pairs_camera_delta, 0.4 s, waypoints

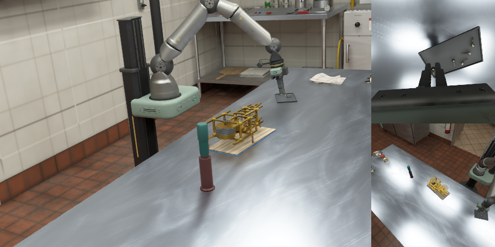R 470 -161 2300, 24 94 25, 42 -33 84, 8. Base. Camera 1443, -9 -94 -32

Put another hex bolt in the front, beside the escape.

position x=-38 y=+2 z=-55 rotation rx=+10.3 ry=+18.5 rz=+14.7 grip=-3
